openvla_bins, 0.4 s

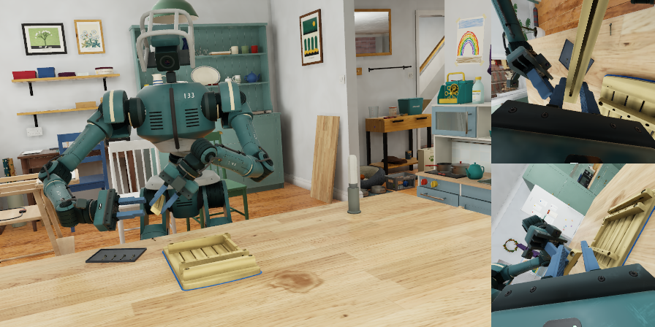R -294 121 1222, 99 -11 -8, 4 82 -56, 30. L -254 123 1270, -64 76 4, 76 63 19, 27. Base. Camera 447, -8 -98 -16

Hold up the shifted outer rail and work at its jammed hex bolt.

128 132 131 168 161 127 70 128 128 128 128 128 128 1 128 128 128
